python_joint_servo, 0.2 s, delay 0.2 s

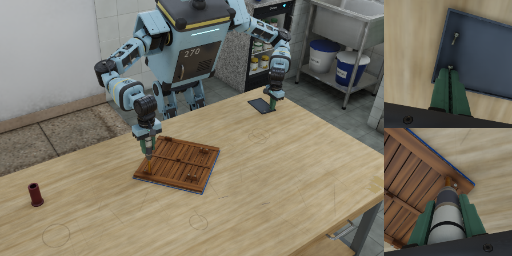R joints 81 67 -61 79 -101 89 8, 497 -528 162, 2 0 -100, 2 -100 0, 31. L joints 55 64 -65 115 -121 77 -46, 365 329 15, 0 0 -100, -100 10 0, 2. Torso joints 461. Base. Camera 1628 -1096 1143, -67 47 -57, 56 83 3
right.servo_j([1.405, 1.176, -1.068, 1.385, -1.766, 1.546, 0.148])
right.gripper.move(0.031)
left.servo_j([0.966, 1.111, -1.138, 2.009, -2.109, 1.341, -0.801])
left.gripper.move(0.002)
torso.move(0.461)
base.move(0.000, 0.000, 0.000)

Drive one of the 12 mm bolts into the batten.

right.servo_j([1.402, 1.172, -1.071, 1.377, -1.763, 1.545, 0.144])
right.gripper.move(0.001)
left.servo_j([0.967, 1.111, -1.138, 2.010, -2.109, 1.343, -0.801])
left.gripper.move(0.000)
